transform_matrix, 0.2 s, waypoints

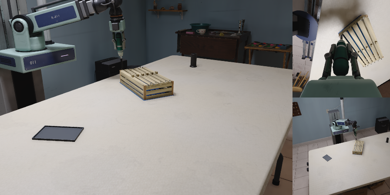R 467 244 200, 2 9 -100, 90 43 6, 30. Base. Camera 1405 -873 449, -53 77 -35, 82 57 -1
matrix: -0.430 0.903 0.019 0.467 0.900 0.426 0.091 0.244 0.074 0.057 -0.996 0.200; gripper: 0.030
base: 0.000 0.000 0.000

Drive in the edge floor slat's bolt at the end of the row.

matrix: -0.427 0.904 -0.021 0.472 0.903 0.428 0.042 0.251 0.047 -0.001 -0.999 0.200; gripper: 0.000
